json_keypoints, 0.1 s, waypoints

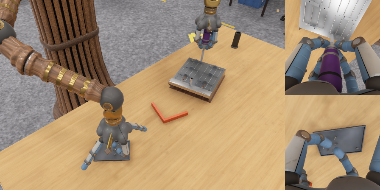R 767 -330 794, 0 0 -100, -100 8 0, 13, tips 0 -16 163, 146 0 158, 0 16 162, -146 0 158. L 654 377 938, 2 -1 -100, -15 -99 1, 20, tips 0 21 177, 22 0 177, 1 -19 177, -17 1 178. Base. Camera 1260 -660 1630, -53 51 -68, 69 72 0
{"right": {"points": [767.6, -330.2, 914.0, 783.4, -331.7, 794.0, 750.7, -329.1, 794.1], "thumb": [0.0, -16.5, 162.6], "index": [145.8, 0.4, 157.7], "middle": [0.1, 15.9, 162.5], "ring": [-145.7, 0.3, 157.7]}, "left": {"points": [651.7, 378.6, 1058.2, 651.4, 357.9, 938.3, 657.3, 397.0, 938.1], "thumb": [0.0, 20.5, 176.9], "index": [22.1, 0.4, 177.3], "middle": [0.7, -18.7, 176.6], "ring": [-16.9, 0.5, 177.5]}, "base": [0.0, 0.0, 0.000]}

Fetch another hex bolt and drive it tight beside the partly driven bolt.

{"right": {"points": [768.0, -329.4, 913.9, 782.8, -331.6, 793.8, 751.3, -328.8, 794.0], "thumb": [0.0, -15.8, 162.6], "index": [145.0, 0.4, 158.0], "middle": [0.1, 16.0, 162.5], "ring": [-145.6, 0.3, 157.8]}, "left": {"points": [650.9, 377.8, 1058.6, 651.9, 364.2, 938.7, 655.7, 389.2, 938.5], "thumb": [3.0, 3.3, 166.8], "index": [-11.5, 1.3, 154.4], "middle": [2.9, 6.1, 159.8], "ring": [2.1, -1.7, 166.6]}, "base": [0.0, -0.3, -0.001]}
